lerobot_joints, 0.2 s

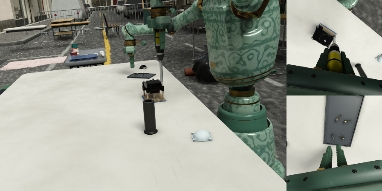R joints 58 53 -49 89 104 -115 78, 520 -378 63, 0 0 -100, 24 97 0, 13. L joints 131 37 -114 114 136 -91 117, 447 155 245, 1 1 -100, -34 94 0, 31. Torso joints 269. Base. Camera 680 1366 428, -11 -95 -31, -99 14 -8
{"right_j1.pos": 57.8, "right_j2.pos": 53.1, "right_j3.pos": -48.5, "right_j4.pos": 88.6, "right_j5.pos": 104.1, "right_j6.pos": -115.3, "right_j7.pos": 77.7, "right_grip.pos": 12, "left_j1.pos": 130.5, "left_j2.pos": 37.3, "left_j3.pos": -113.9, "left_j4.pos": 114.3, "left_j5.pos": 136.4, "left_j6.pos": -91.5, "left_j7.pos": 117.0, "left_grip.pos": 28, "t1.pos": 269.2, "forward.pos": 0.0, "left.pos": 0.0, "turn_left.pos": 0.0}

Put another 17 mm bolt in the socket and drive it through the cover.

{"right_j1.pos": 57.8, "right_j2.pos": 53.0, "right_j3.pos": -48.5, "right_j4.pos": 88.5, "right_j5.pos": 104.1, "right_j6.pos": -115.3, "right_j7.pos": 77.7, "right_grip.pos": 12, "left_j1.pos": 130.1, "left_j2.pos": 37.2, "left_j3.pos": -114.0, "left_j4.pos": 114.2, "left_j5.pos": 135.9, "left_j6.pos": -91.2, "left_j7.pos": 116.9, "left_grip.pos": 19, "t1.pos": 269.1, "forward.pos": 0.0, "left.pos": 0.0, "turn_left.pos": 0.0}
